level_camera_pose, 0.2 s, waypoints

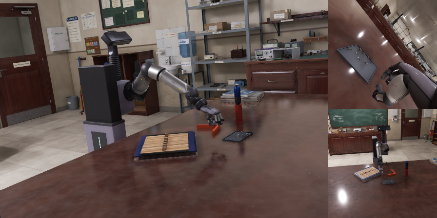R 208 457 1648, 11 99 -9, 77 -14 -63, 7, tips 15 26 91, 15 53 92, 5 37 62, -9 34 55. Base. Camera 526, -2 20 98, 99 11 0
R552614662511599491577486437007t500500500i500500500m500500500r500500500 B500500500

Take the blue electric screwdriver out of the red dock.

R552611662511599491577486437007r500499499
